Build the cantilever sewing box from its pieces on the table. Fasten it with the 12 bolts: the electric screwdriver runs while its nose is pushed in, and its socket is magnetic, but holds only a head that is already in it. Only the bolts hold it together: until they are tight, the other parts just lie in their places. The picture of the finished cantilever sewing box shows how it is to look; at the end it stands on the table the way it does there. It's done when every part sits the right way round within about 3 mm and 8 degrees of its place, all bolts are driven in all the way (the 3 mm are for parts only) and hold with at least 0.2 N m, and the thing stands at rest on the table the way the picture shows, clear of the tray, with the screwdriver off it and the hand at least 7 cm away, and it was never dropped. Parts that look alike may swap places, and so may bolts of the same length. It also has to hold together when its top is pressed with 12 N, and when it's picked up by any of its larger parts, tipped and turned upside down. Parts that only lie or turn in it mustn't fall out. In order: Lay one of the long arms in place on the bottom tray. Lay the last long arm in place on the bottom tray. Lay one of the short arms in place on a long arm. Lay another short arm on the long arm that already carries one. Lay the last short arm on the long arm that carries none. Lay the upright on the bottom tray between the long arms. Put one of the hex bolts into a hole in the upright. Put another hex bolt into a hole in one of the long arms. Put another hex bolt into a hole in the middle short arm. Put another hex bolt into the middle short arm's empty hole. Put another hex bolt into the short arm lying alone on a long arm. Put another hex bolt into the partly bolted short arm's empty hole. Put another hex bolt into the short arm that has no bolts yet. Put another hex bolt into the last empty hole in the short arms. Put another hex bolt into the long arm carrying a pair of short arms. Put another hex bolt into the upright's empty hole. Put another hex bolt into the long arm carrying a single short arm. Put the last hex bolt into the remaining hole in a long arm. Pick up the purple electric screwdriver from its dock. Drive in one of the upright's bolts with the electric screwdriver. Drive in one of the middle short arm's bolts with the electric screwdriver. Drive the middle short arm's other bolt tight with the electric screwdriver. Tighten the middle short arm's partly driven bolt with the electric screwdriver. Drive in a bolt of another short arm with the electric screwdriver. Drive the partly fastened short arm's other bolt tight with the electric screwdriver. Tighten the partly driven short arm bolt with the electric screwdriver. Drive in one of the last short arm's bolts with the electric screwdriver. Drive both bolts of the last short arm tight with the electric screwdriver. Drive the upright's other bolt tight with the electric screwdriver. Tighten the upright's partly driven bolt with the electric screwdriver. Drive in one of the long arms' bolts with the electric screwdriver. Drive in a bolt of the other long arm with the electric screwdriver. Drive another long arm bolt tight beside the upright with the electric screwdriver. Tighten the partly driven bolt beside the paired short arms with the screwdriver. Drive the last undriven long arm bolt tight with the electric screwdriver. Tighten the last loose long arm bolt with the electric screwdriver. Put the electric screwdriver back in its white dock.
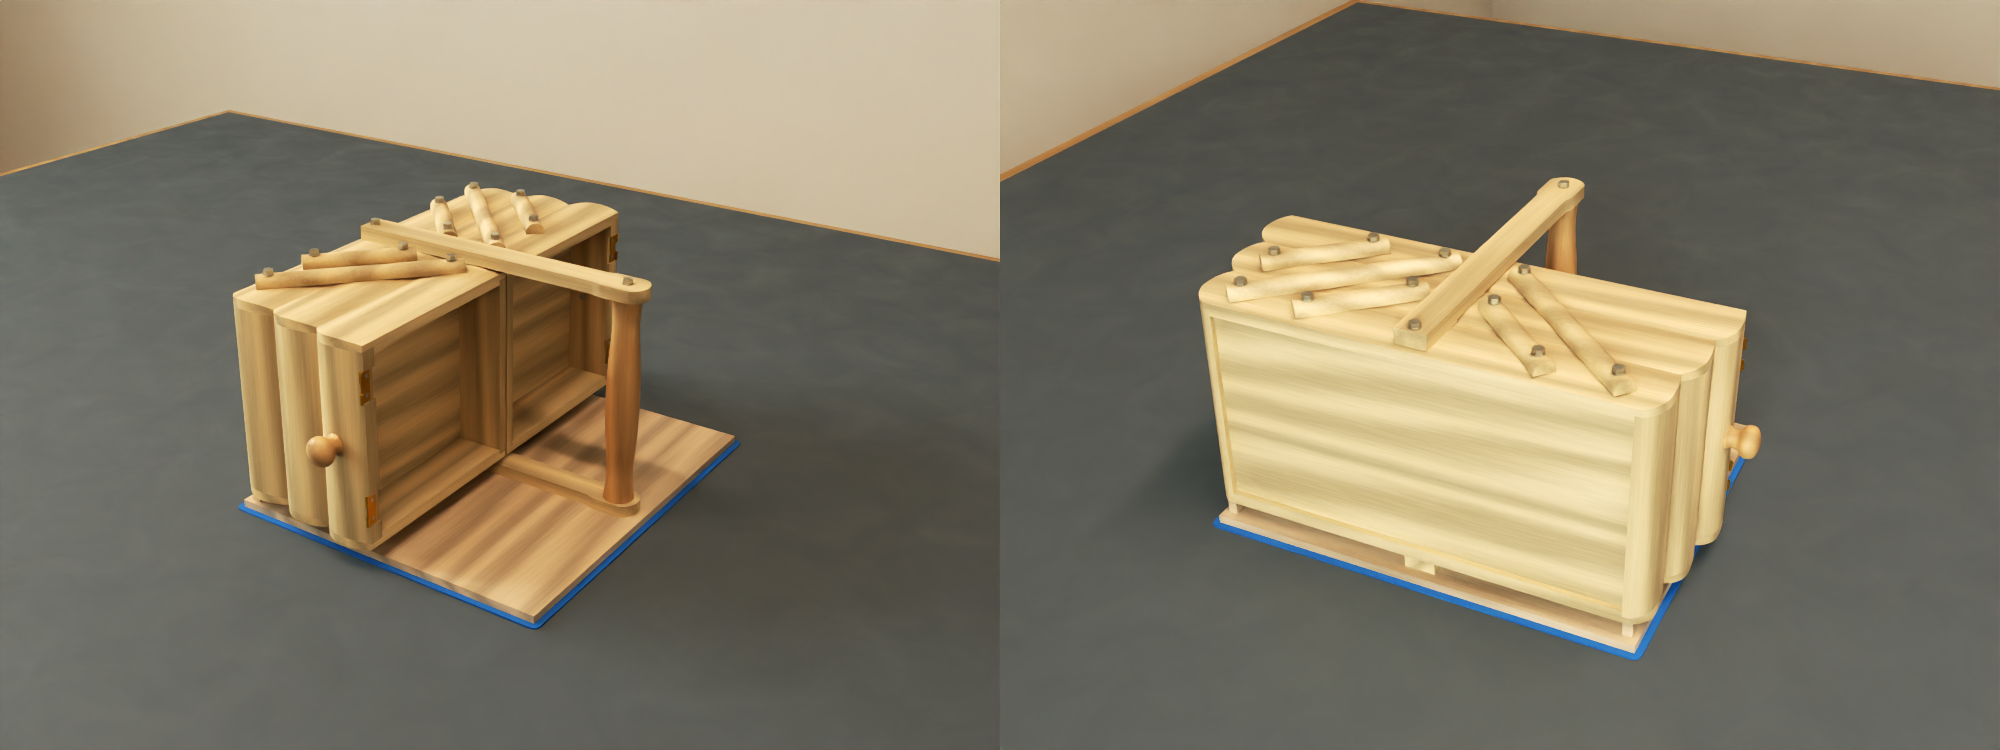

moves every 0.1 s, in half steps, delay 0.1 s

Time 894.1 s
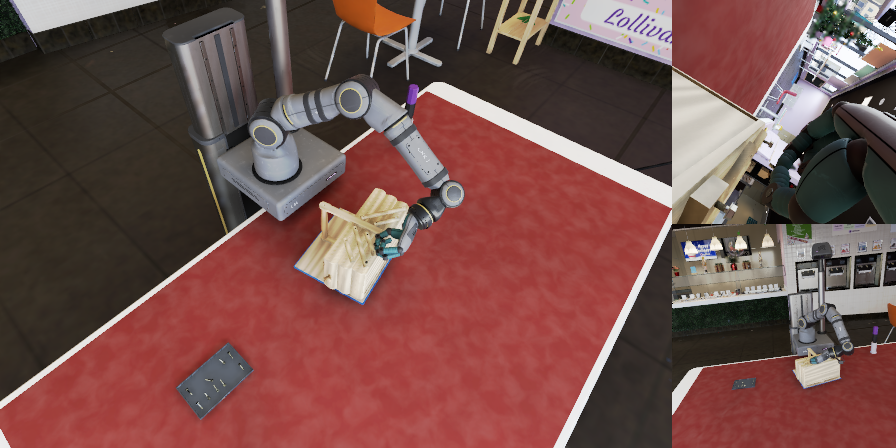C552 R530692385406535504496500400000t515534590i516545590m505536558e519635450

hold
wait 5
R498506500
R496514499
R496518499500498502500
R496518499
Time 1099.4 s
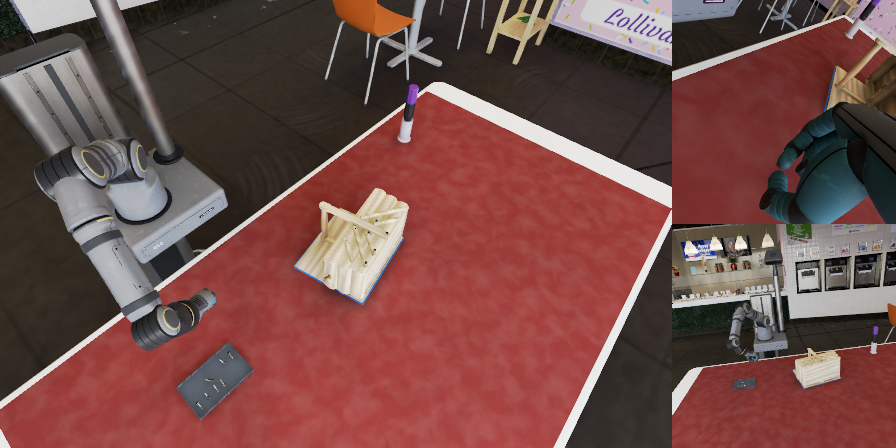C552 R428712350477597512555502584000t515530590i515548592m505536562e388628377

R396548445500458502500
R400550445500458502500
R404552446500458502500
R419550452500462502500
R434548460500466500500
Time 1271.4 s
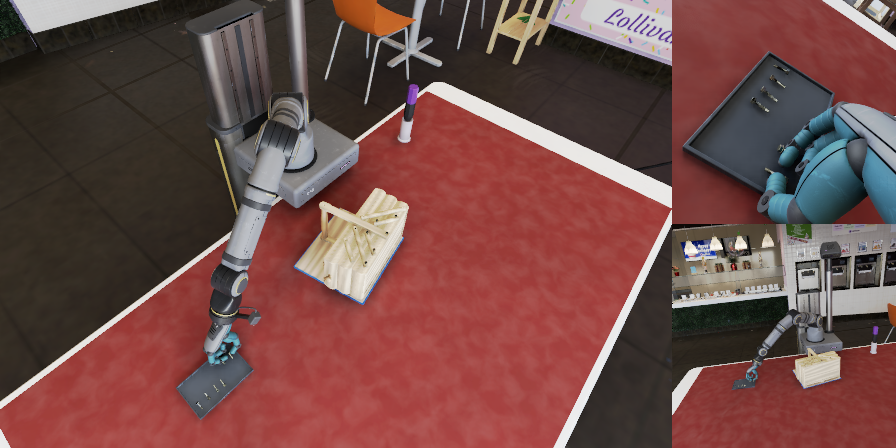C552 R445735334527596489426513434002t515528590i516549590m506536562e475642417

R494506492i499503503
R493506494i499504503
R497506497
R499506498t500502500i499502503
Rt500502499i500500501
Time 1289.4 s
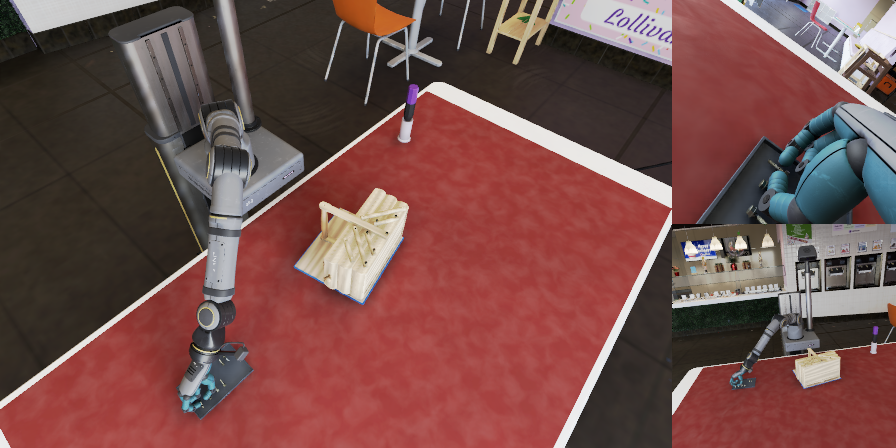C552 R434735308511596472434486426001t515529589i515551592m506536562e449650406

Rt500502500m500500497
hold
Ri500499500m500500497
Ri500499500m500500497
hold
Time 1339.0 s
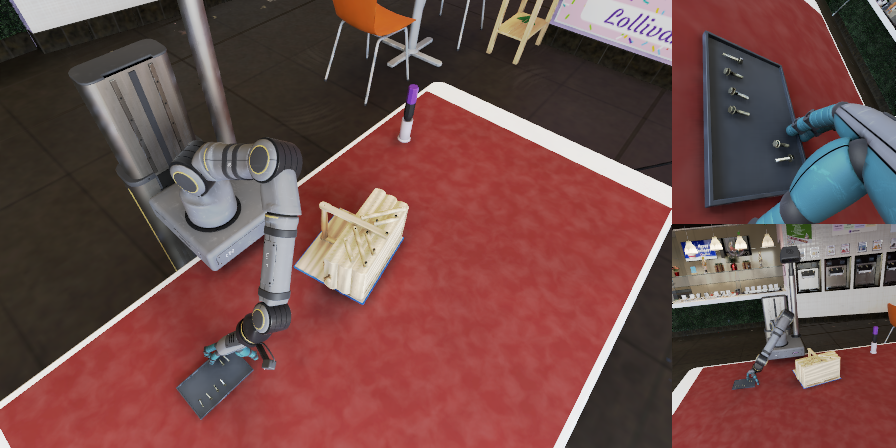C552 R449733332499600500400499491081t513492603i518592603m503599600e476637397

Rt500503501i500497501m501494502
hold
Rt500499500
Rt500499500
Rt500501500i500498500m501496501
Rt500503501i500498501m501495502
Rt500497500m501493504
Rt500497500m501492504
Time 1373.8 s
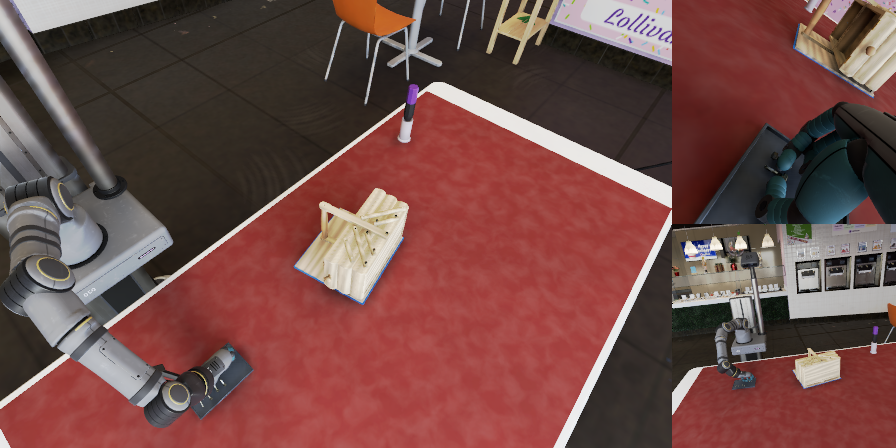C552 R441735330488596525569490572003t514525589i516545590m505537556e375656337

Rt500499501i499501501m500500501
R500502500
R500502500
Rm500500501
hold
Ri501497500m500500501
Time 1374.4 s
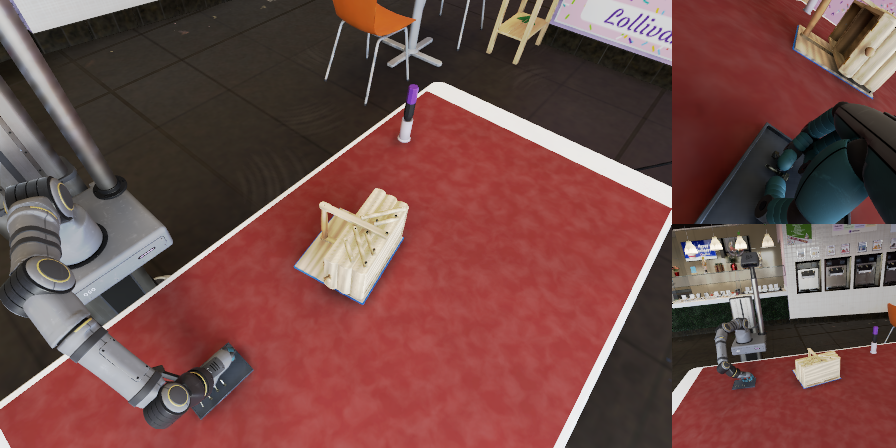C552 R441735330488596526569489571004t515525589i516546591m505537557e375657337

R500504500
hold
Rt500500501i500498499
hold
Rt500501501
Ri500499500
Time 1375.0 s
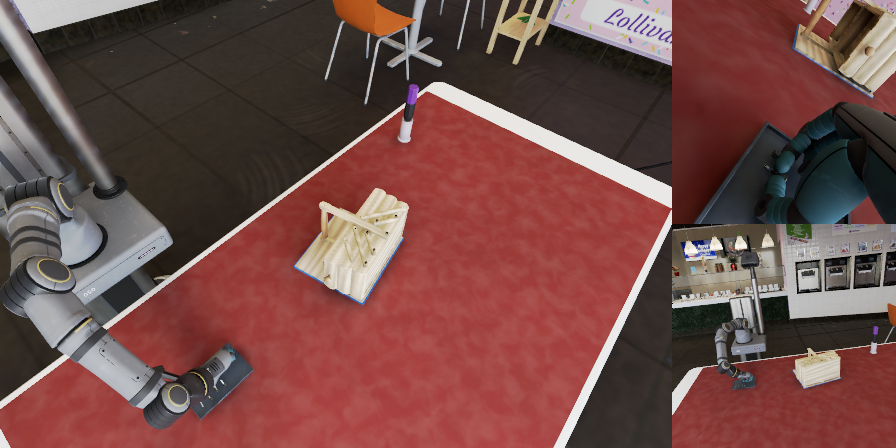C552 R441736329488596526569489571002t515526589i516543591m505537558e375657337

R500502502
Rt499501500i500498500
hold
hold
R498504500t500501501
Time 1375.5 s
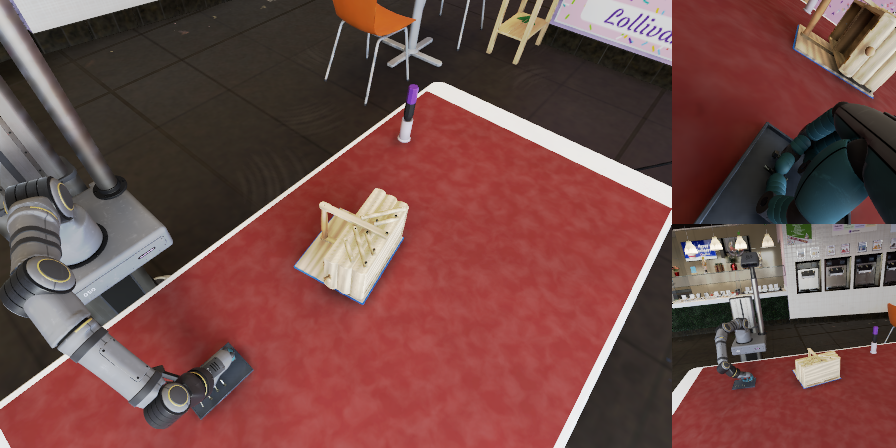C552 R441736330488596526569489571000t515527589i516542591m505537558e375657337

Rt500501501i500499500
R500502500
Rt500501501
hold
R500504502t500501500
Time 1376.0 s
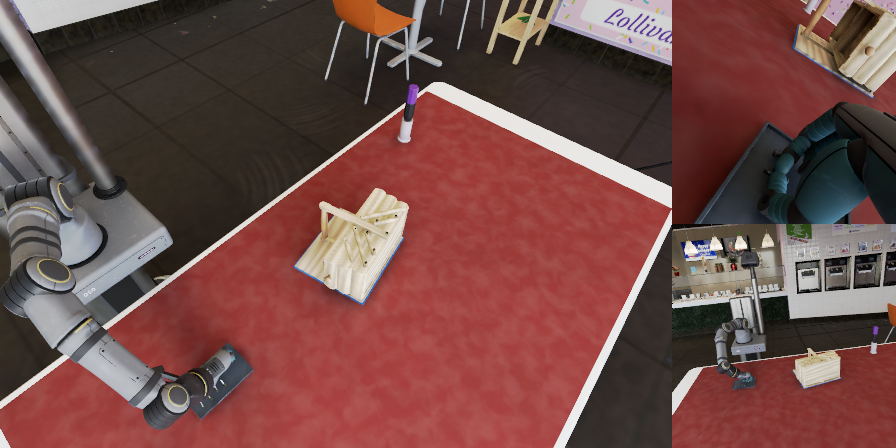C552 R441736329488596526569489571000t515529589i516541591m505537558e375657337

Ri501497499
hold
hold
Ri500498499
hold
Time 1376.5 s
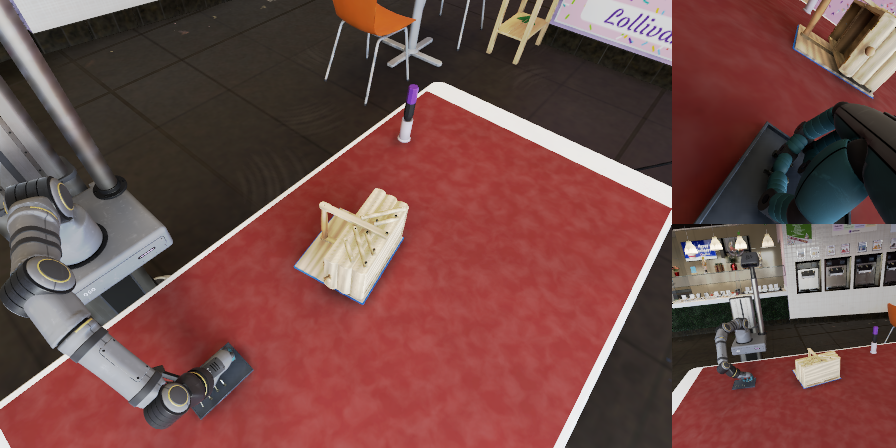C552 R441736330488596526569489571000t515529589i517540591m505537558e375657337

hold
hold
Rt500503500i500497498
Rm500500499
R498502500m500500498
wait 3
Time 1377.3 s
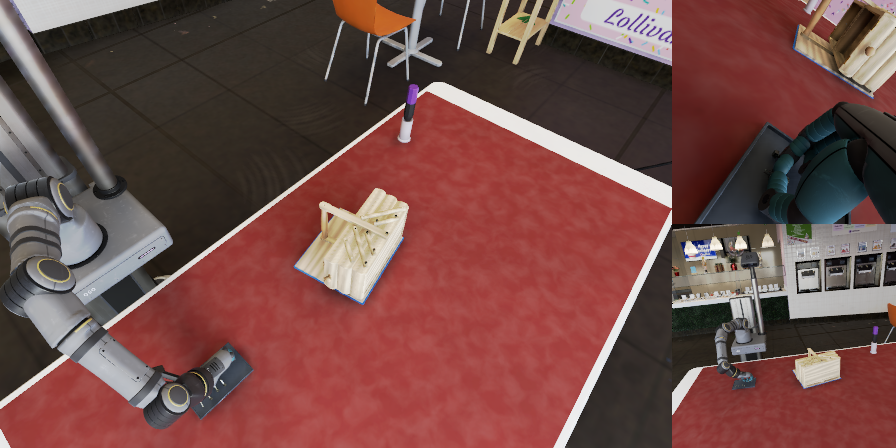C552 R441736330488596526569489571000t515529589i516540591m505537556e375657337

Rm500501499
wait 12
R500498500
R500486500
R500476500m500499501
R500470500
R498474500m500499502
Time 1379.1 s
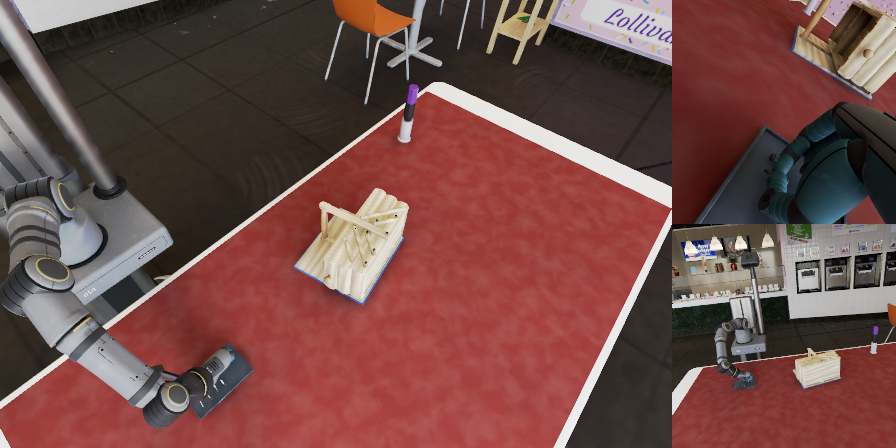C552 R441734330488596526569489572000t515529590i516540591m505538555e374656337

Rt501502500i501497498
hold
hold
Rt500502499m500500501
hold
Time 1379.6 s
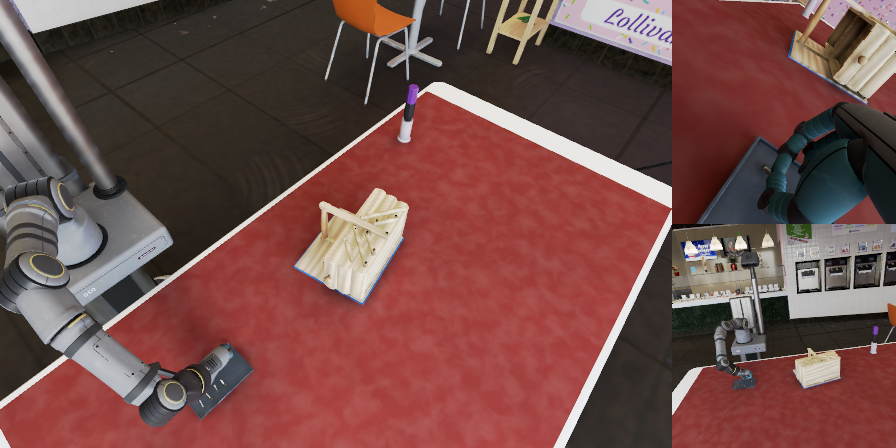C552 R441731330488596526569489572000t516529591i517540591m505537557e374654337

hold
hold
hold
hold
Ri499498499
hold
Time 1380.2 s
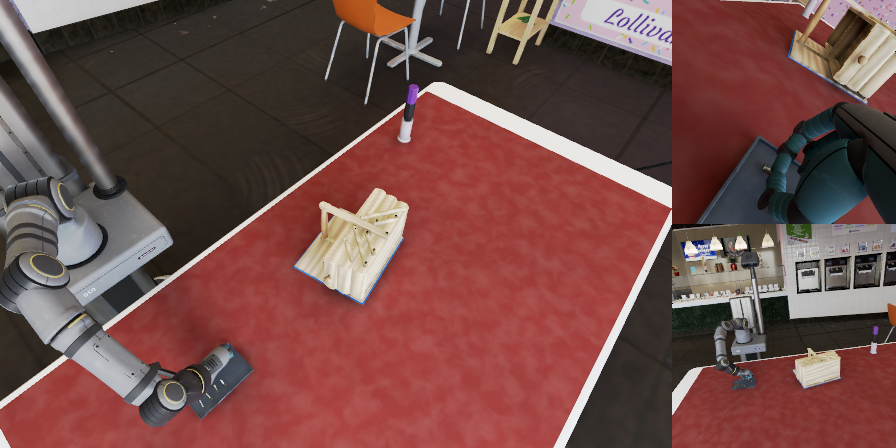C552 R441731330488596526569489572000t515529590i517540591m505536558e374654337

hold
hold
hold
hold
Ri500499499
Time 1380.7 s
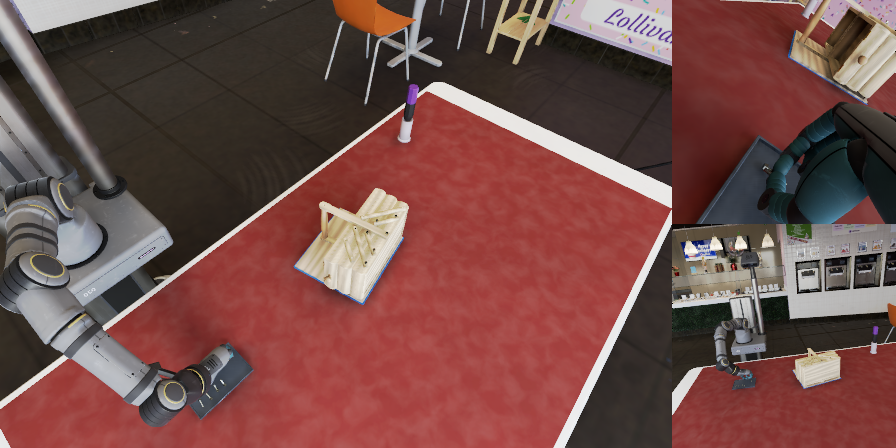C552 R441731330488596526569489572000t515529590i516540591m505536558e374654337

hold
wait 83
R499500498495500503500
R496504493490500508500
R493510488485500513500
R489516485484500517500
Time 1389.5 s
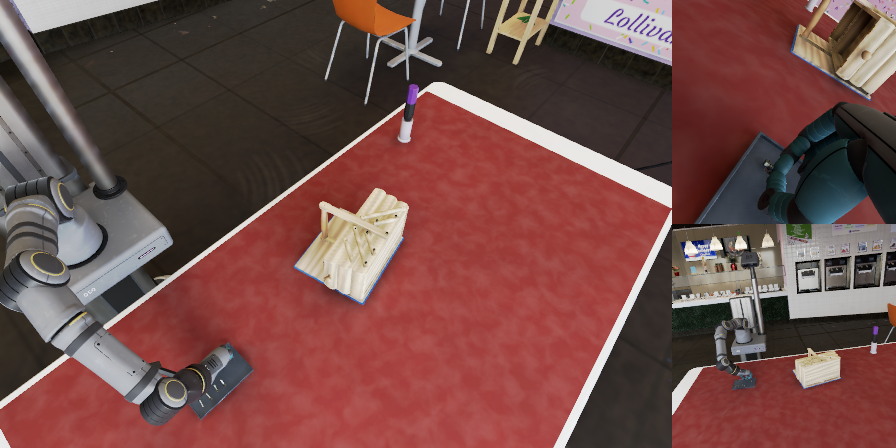C552 R440731329486596522569494572000t515529590i516540591m505536558e374653337

R491518488486500515500
R494520492489500510500
R497516497
R498510500
hold
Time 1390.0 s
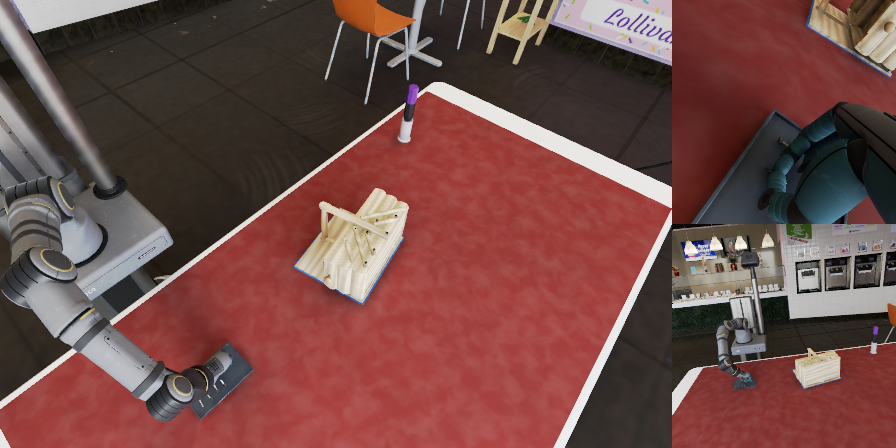C552 R439735326478596514569506572000t515529590i516540591m505536558e377653339

hold
Rt499502499
hold
hold
hold
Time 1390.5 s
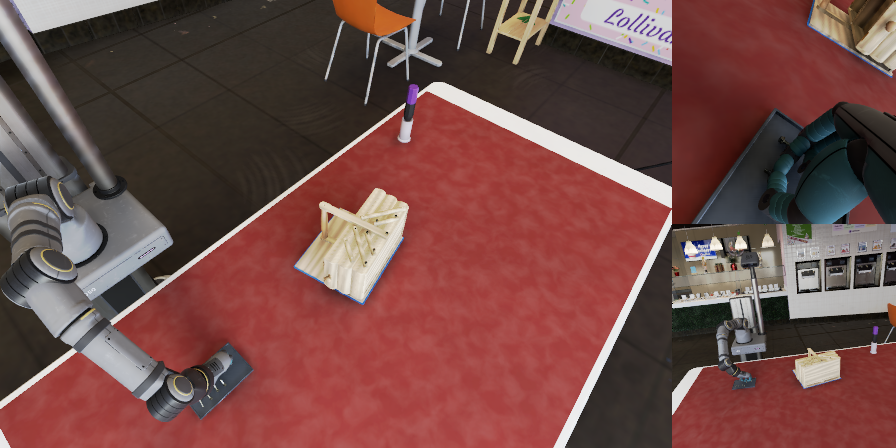C552 R439735326478596514569506572000t515529590i516540591m505536558e377653339

Rt500501500i500499500
Rt500499500i500501500
hold
Rt501497500i500502500
Rt500495500i499506501m500500501
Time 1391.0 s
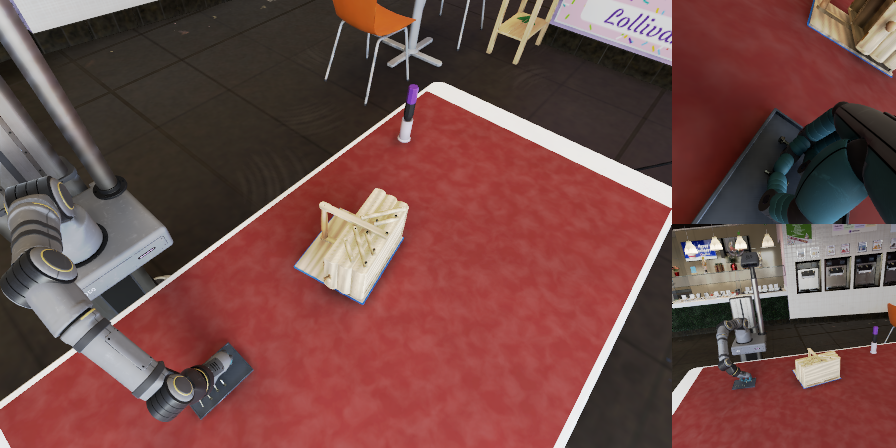C552 R439735326478596514569506572000t515529590i516541591m505537558e377653339

Ri499510500m500500502
Rt500499500i499508500m500499503
Rt500502500
Rt500503500m500500502
hold
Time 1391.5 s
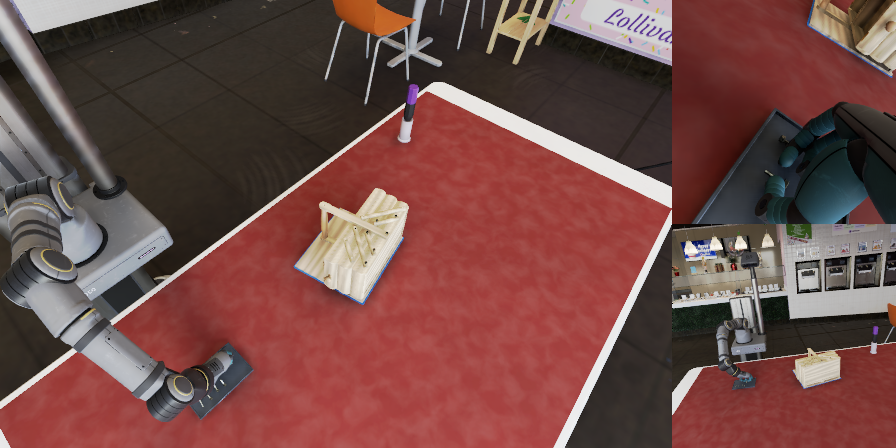C552 R439735326478596514569506572004t515526590i515550591m505536561e377653339

Rm500501501
Rm500501501
hold
hold
Rt500501500i500499500
R503488497i500498499
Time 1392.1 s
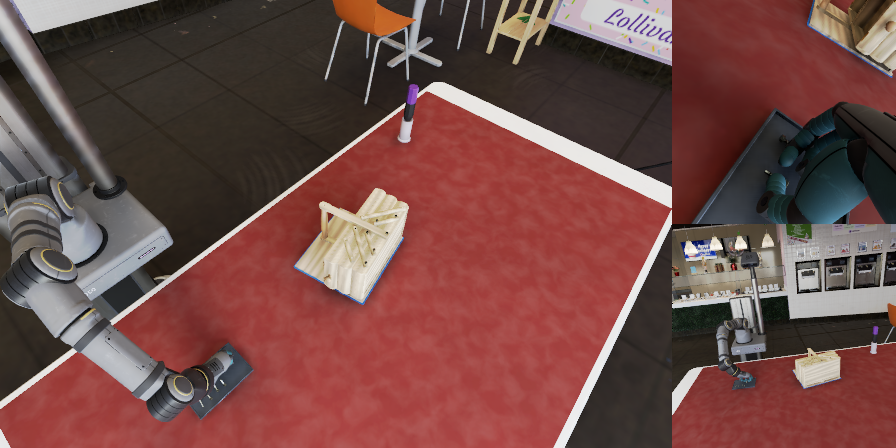C552 R439735326478596514569506572003t515528590i515551592m505537562e377653339

R506476493502500499500t500502499m500500498
R511472486m500500497
R513478480505500497500i500499500
R510488484m500500498
hold
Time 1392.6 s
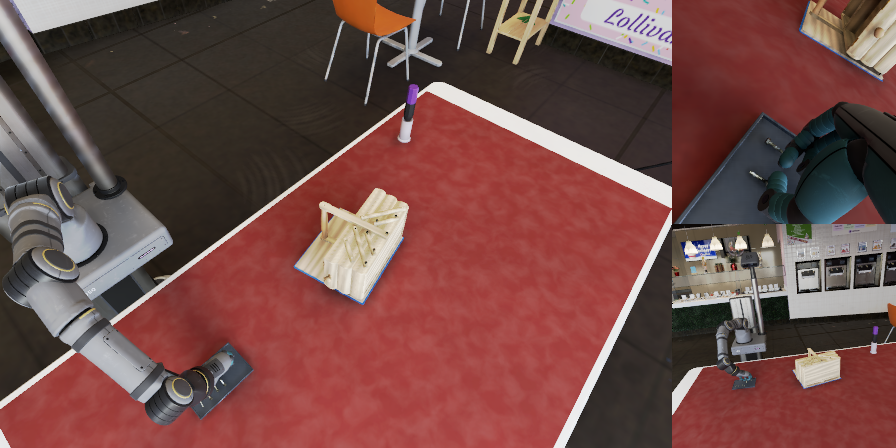C552 R441731324479596515569504572001t515529589i515549591m506537560e378654339

Ri500499500
Rt500501500m500500499
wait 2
Ri500499500
hold
Rt500500501i500501501m500501503
hold
Rm500500502
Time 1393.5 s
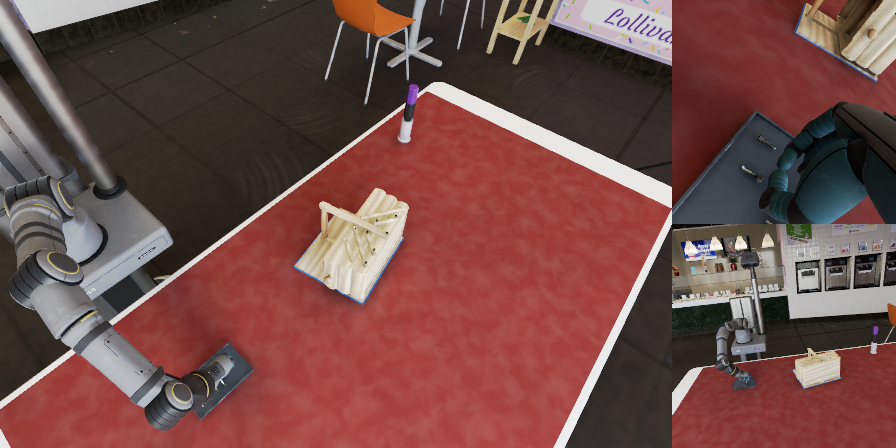C552 R441731323479596516569503572000t515530590i516548591m506537559e378655339

Rm500500501
Rm500499502
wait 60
R493502503
R486510509
R481518512500502498500
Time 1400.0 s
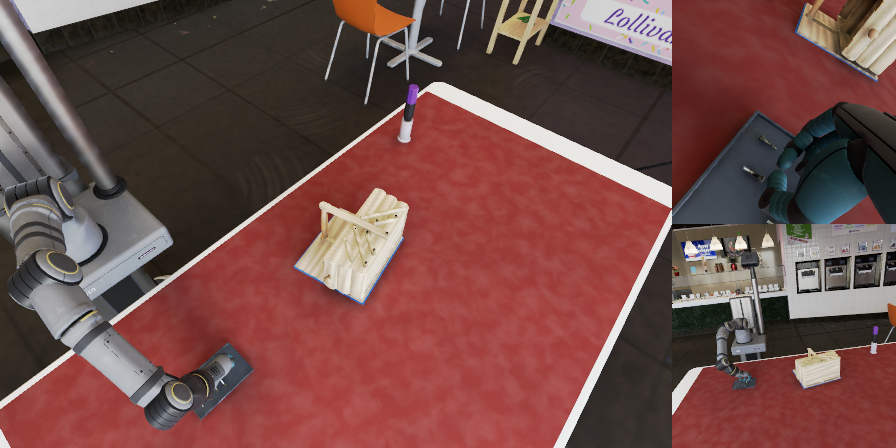C552 R441731324479596516569503572000t515530590i516548592m506537562e378655339

R484524508
R491520504
hold
hold
hold
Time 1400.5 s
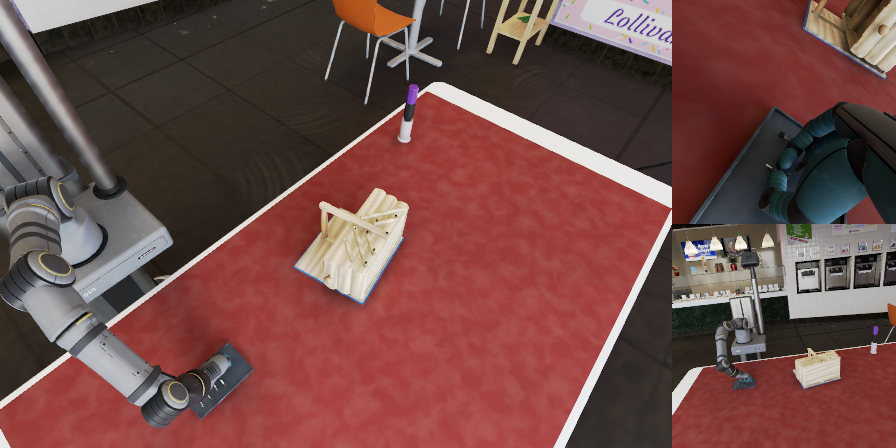C552 R438735325480597517570502571000t515530590i516548592m506537562e376654338

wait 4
R498502500
hold
hold
R500502500
hold
R500502500
R500504500t499500500
Rt499504500i500496500
hold
Ri500496500
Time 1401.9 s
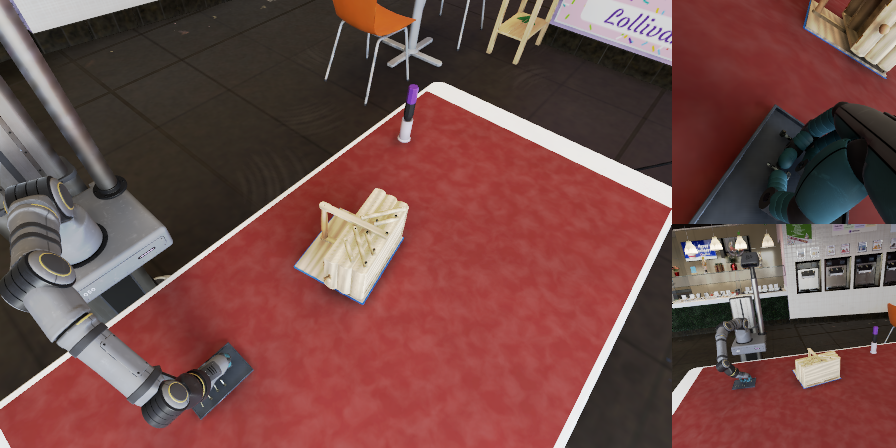C552 R438736325480597517570502571000t515531590i516548591m506537562e376654338

R498502500500500502500t500499500
Rt500500499i500499500m500500499
R498504500m500500498
Rt500501500m500500497
hold
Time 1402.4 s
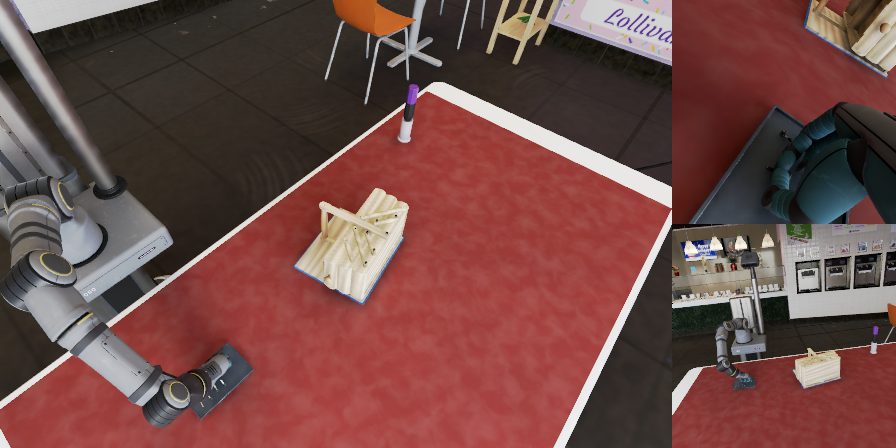C552 R438736325480596516570503571000t514533590i516545591m506537562e376654338

Rm500500498
hold
hold
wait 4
Rt500502499i500498499m500500499
R498502500t501503499m500500498
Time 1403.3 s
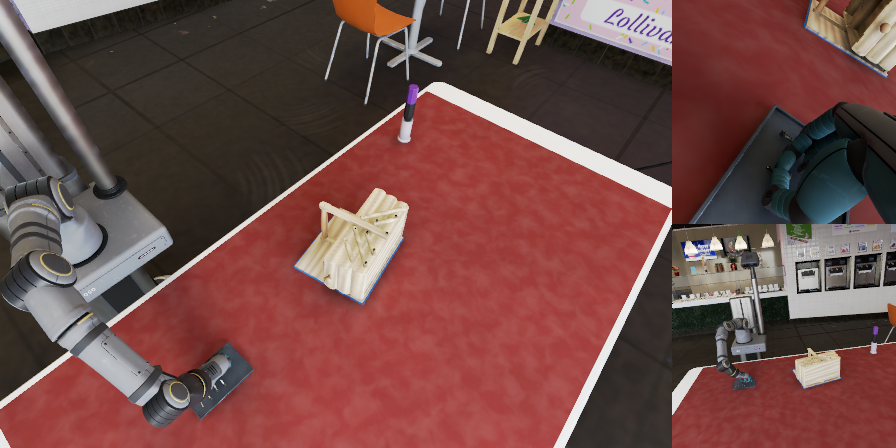C552 R438736325480597516570503571000t515533590i516545591m506537559e376654338

hold
Rm500500498
Rm500500498
hold
R498504500
hold
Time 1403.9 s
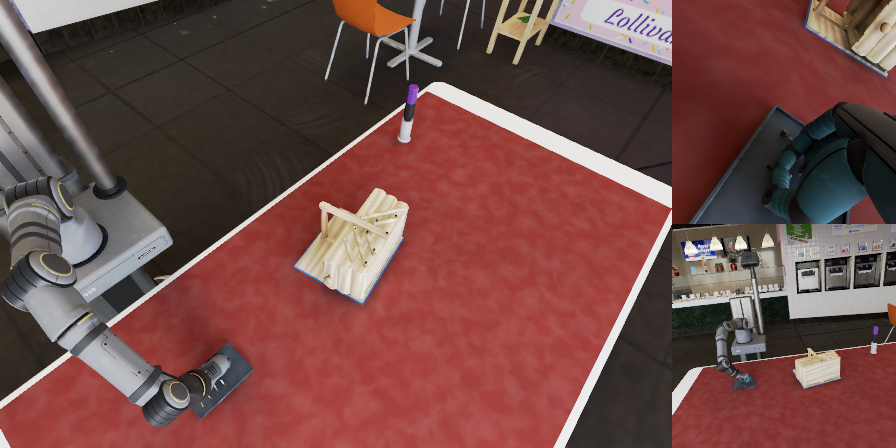C552 R438736325479596516570503571000t515533590i516544591m506537555e376654338

R500502500
hold
hold
R498504500
hold
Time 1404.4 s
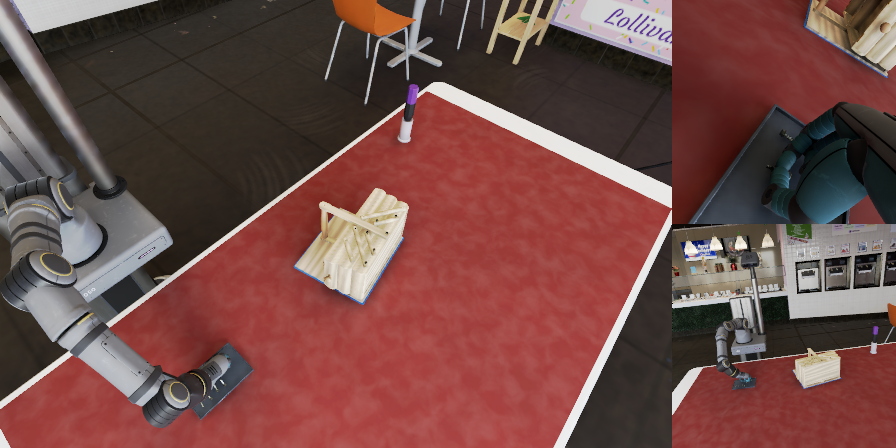C552 R438736325479596516570503571000t515533590i516544591m506537555e376654338

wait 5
Rt500502499
R498500500
R498490500i500499500
R500478500t500501500
R500470500m500500501
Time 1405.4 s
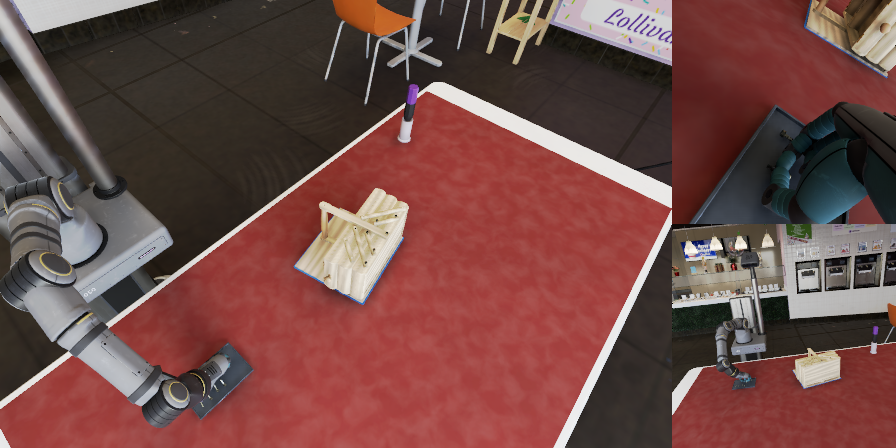C552 R438735325479596516570503571000t515534590i516545591m506537555e376654338

R500472500m499500502
hold
R500492500
Rm500500501
hold
hold
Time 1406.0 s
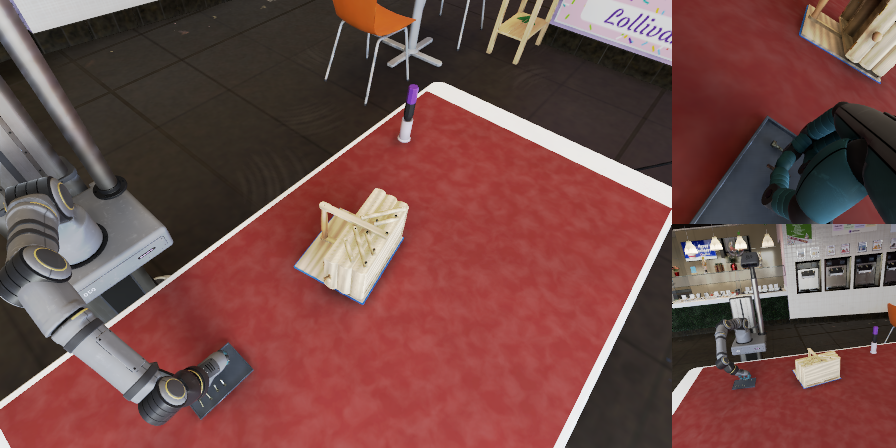C552 R438731325479596516570503571000t515533590i516545591m505536557e375651339

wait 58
R503488503499500498500
R508472508497498495500
R523454518492498492500
R537442527487496487500
R551440537485494484500
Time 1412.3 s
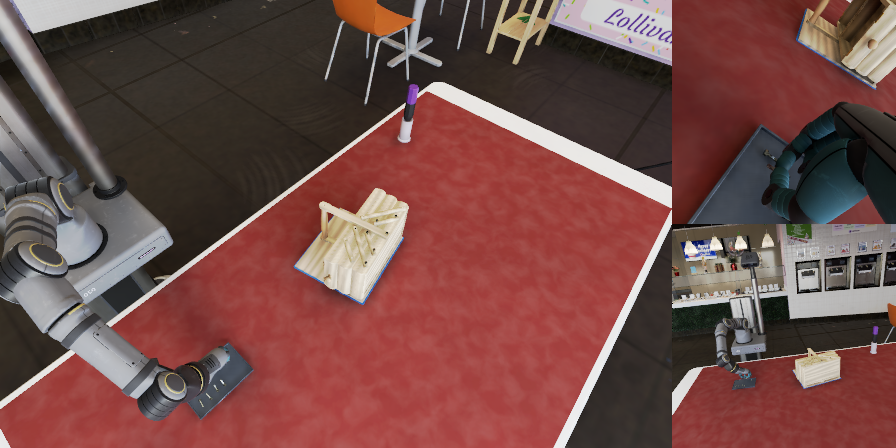C552 R440727327482597514570503572000t515533590i516545591m505536558e375647339

R556444540486494482500
R558450541486494482500
R556456540487496485500
R555460538487496485500
R551466535489496487500
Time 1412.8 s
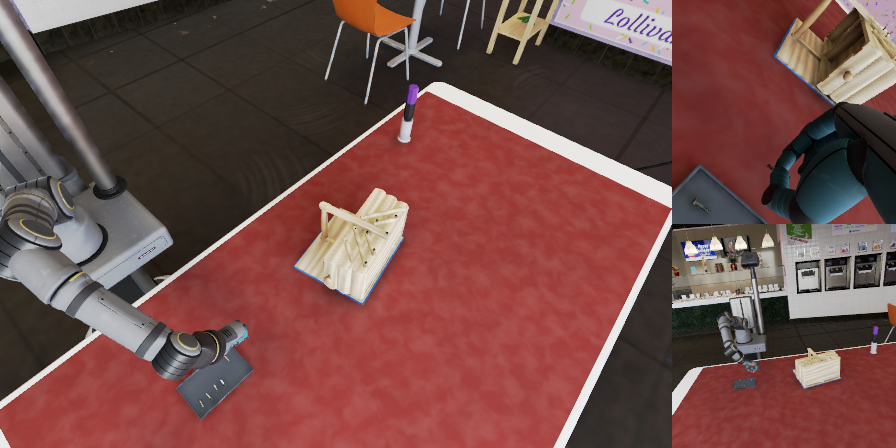C552 R453715335494600502567502574000t515534590i516545591m505536558e376638345

R548468532489496487500
R546468533491496488500
R546470533491496488500
R544472533491498488500
R544472531491498488500
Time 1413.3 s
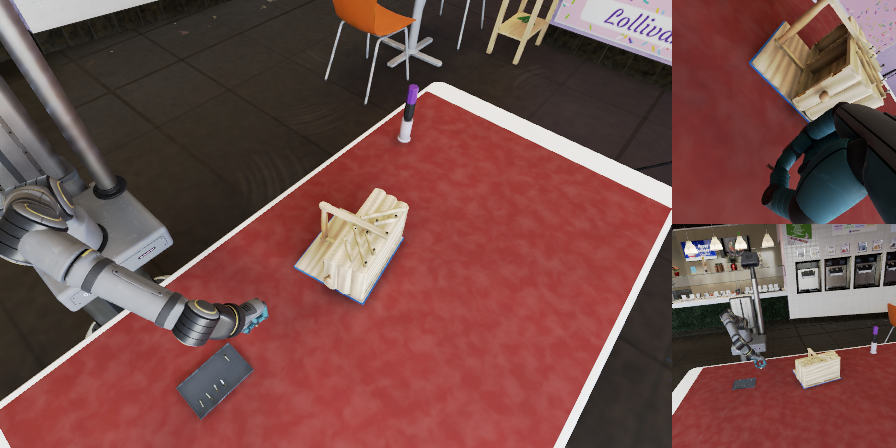C552 R464708342504600494565502576000t515534590i516545591m505536558e379634349

R542474531491498488500
R542476531491496488500
R542476531493496488500
R540476530493496488500
R541478528493498488500
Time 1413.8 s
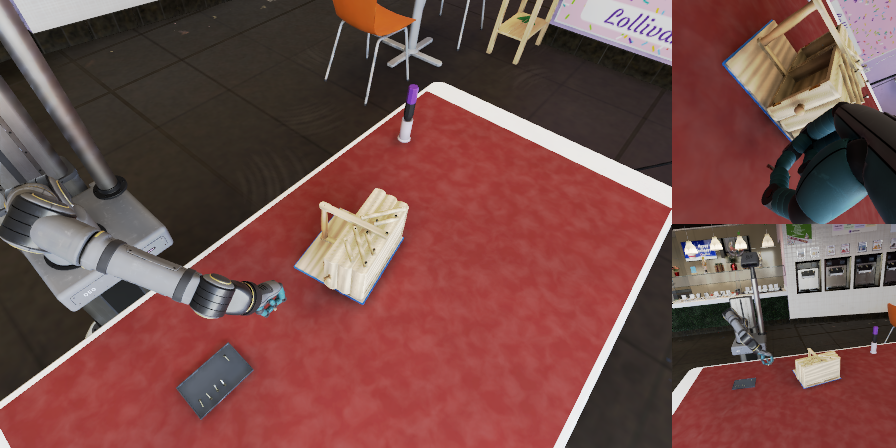C552 R475702349513598487563502578000t515534590i516545591m505536558e382632353

R539478528490498489500
R539478528490496489500
R539478528493496488500
R541480526493496488500
R541482526493498488500
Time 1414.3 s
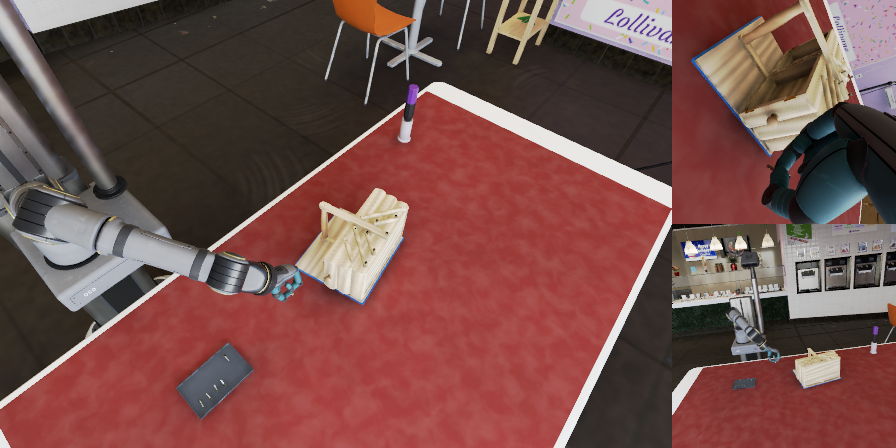C552 R484697356522596481561502579000t515534590i516545591m505536558e386632357

R541482528493498488500
R541482528493498488500
R541482528493496488500
R539482526493496488500
R539484526493496488500
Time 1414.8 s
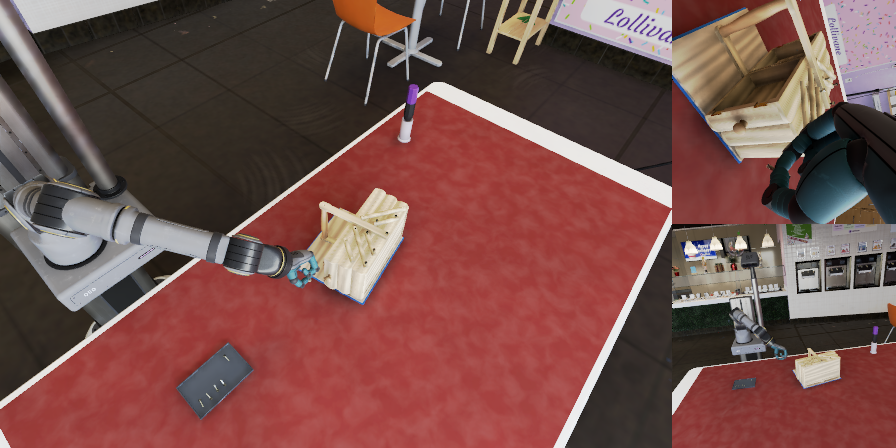C552 R494693362531592476559501580000t515534590i516545591m505536558e390633362

R539484526493498488500
R539484526491498488500
R537486525493498488500
R537490527493496488500
R537490527493496488500
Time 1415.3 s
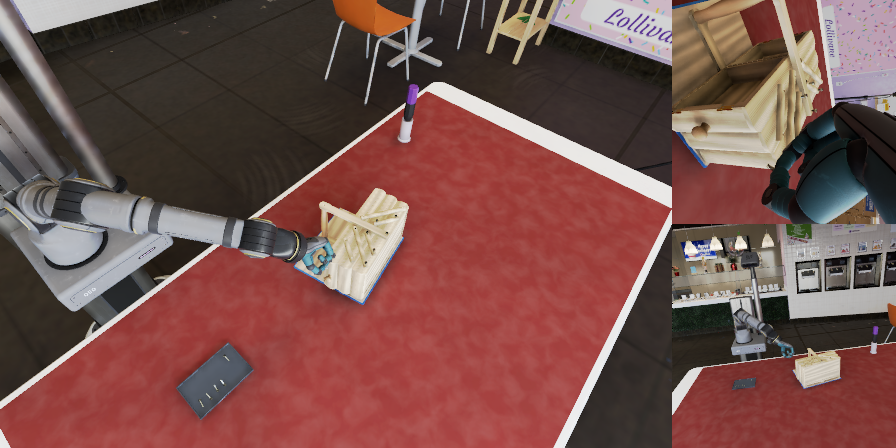C552 R503690368539587471558501582000t515534590i516545591m505536558e395636366

R537492527491496488500t499500500
R535494525491496488500
R535496525491496486500
R537500525493496486500
R535504525493496486500
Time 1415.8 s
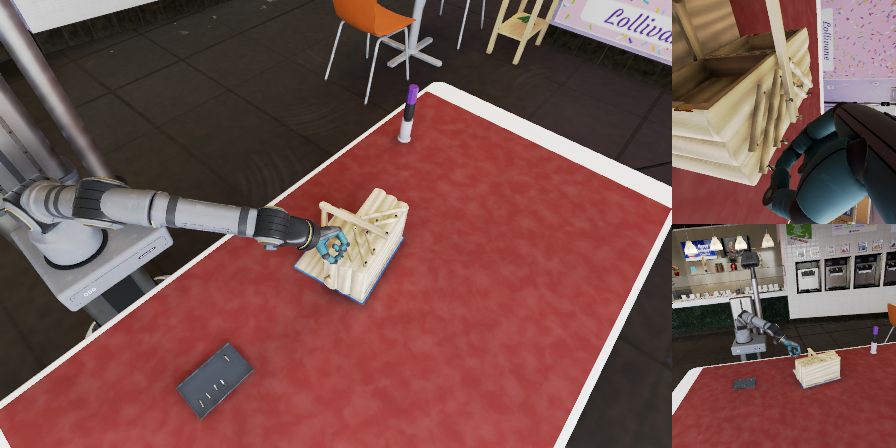C552 R512689374548581467555501583000t514534590i516544591m505536558e399640371

R532512522493498486500
R523520516495498488500
R515516508
R505510503
hold
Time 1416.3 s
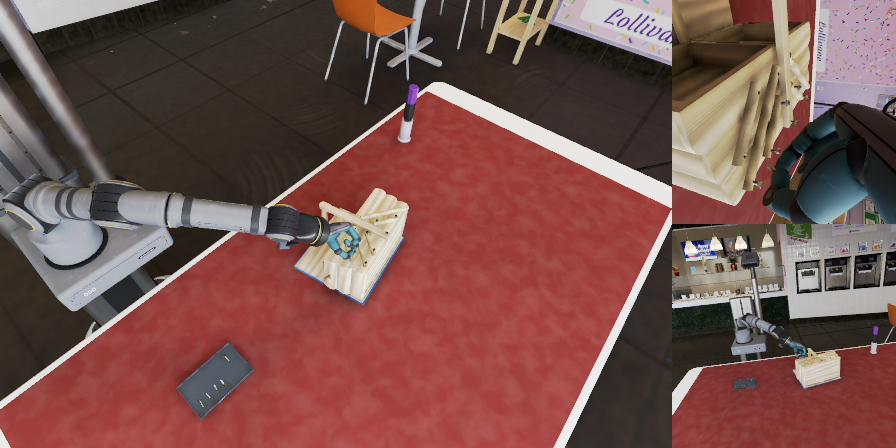C552 R519691379556575464553500585000t514534590i516544591m505536558e403646375

R498498500498500500500
R499498498
hold
hold
hold
hold
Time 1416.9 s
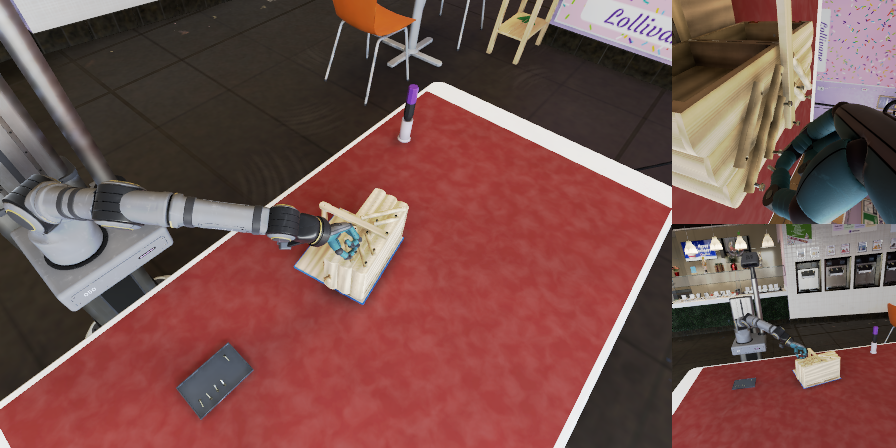C552 R519692379556574464553501585000t514534590i516544591m505536558e403646375

Rt501501500
hold
hold
Ri500498499
hold
hold
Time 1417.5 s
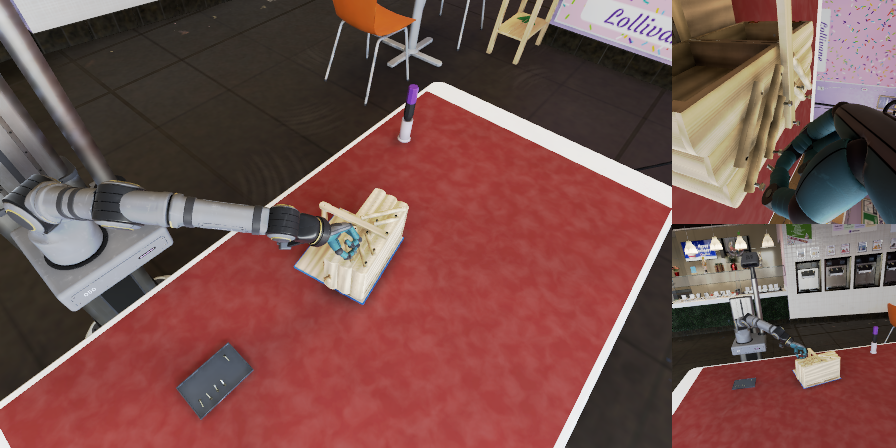C552 R519692379556574464553501585000t515534590i516544591m505536558e403646375

hold
R498498500499500496500
R498496500496500491500
R498496500493500488500
R498496500493500488500
R496498499493500488500
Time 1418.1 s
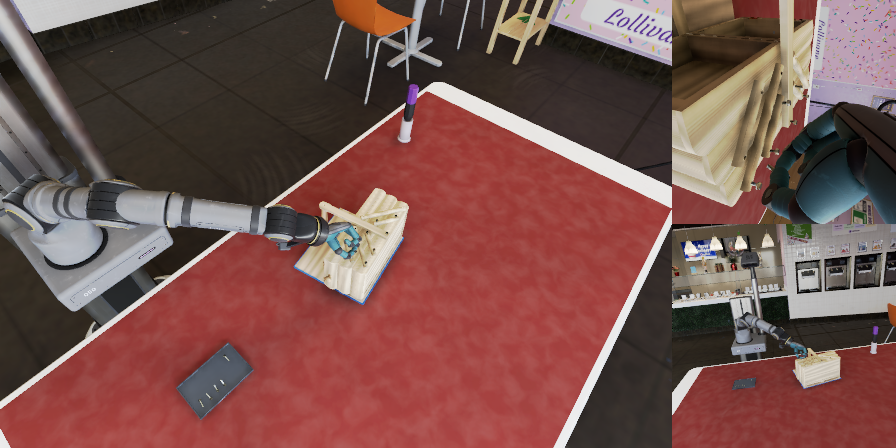C552 R519691379560570462553501585000t515534590i516544591m505536558e402644374

R496496501493500486500
R496498501491500486500
R498496500491500486500
R496498499491500488500
R496498501493500488500
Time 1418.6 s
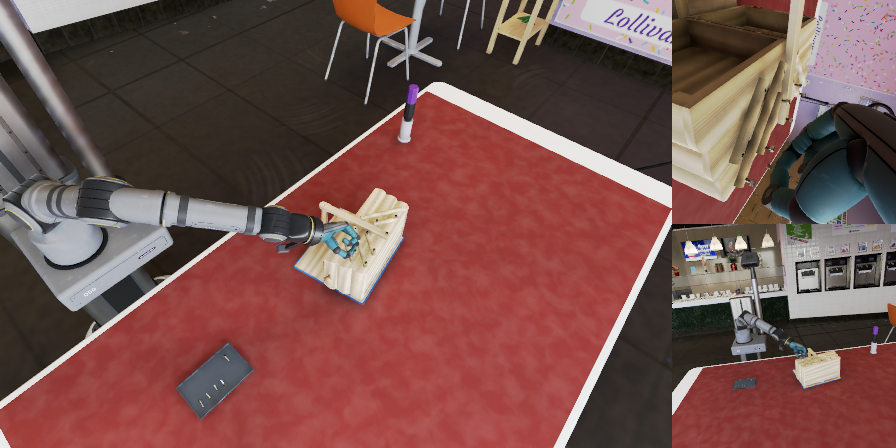C552 R519691379567561457553500585000t515534590i516544591m505536558e400640372

R496498501493500488500
R496496501493500486500
R496496499491500486500
R496496499491500486500
R498498500491500488500
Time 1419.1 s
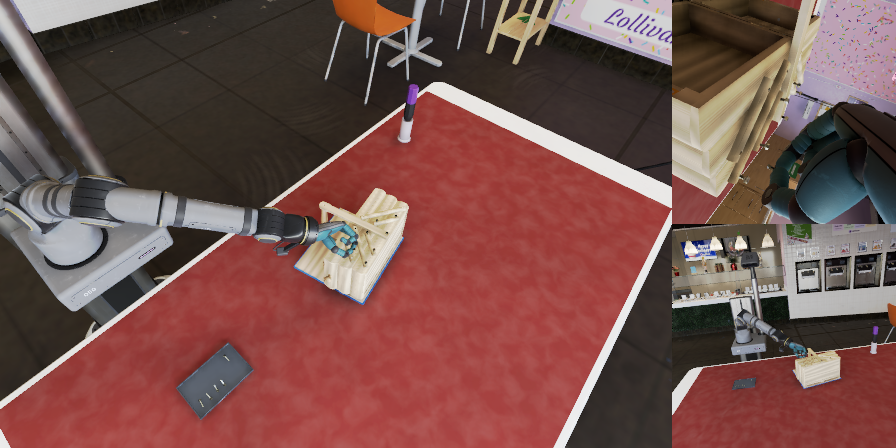C552 R519690379573551454553500585000t515534590i516544591m505536558e398638371

R498498500493500488500
R498498500493500486500
R496498499493500486500
R496498499491500486500
R496498499491500488500
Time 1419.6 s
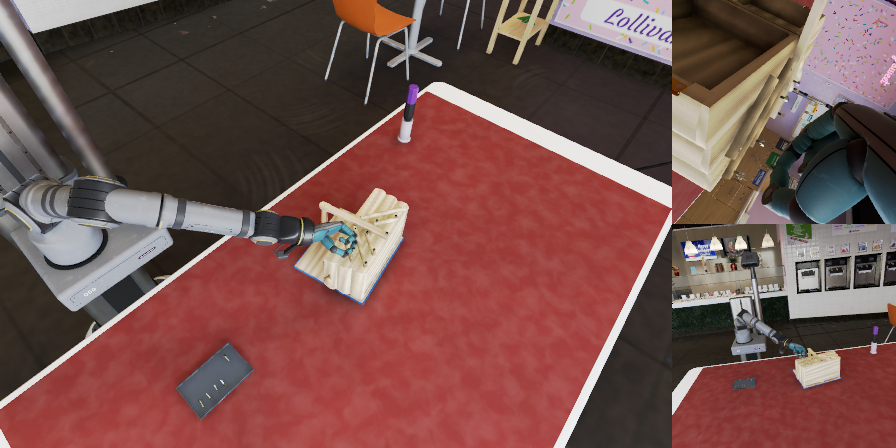C552 R519690380578540451553500585000t515534590i516544591m505536558e397638370

R496498499494500490500
hold
hold
R499498498
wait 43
R499502498
R500510500
